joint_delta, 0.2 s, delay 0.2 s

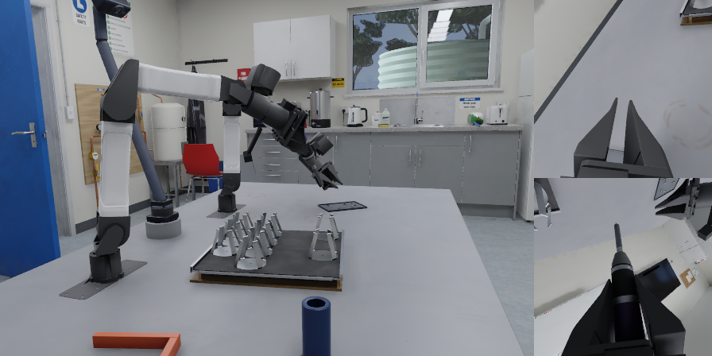R joints 47 7 90 20 93 21, 399 69 244, 65 60 -47, -53 80 29, 33. L joints -23 3 134 1 48 97, 452 310 110, 72 -42 -55, -69 -40 -60, 16. Camera 672 -941 344, -34 93 -16, 94 34 -3

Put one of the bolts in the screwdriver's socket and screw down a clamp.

R459401522680500449490 L500470378643507459494
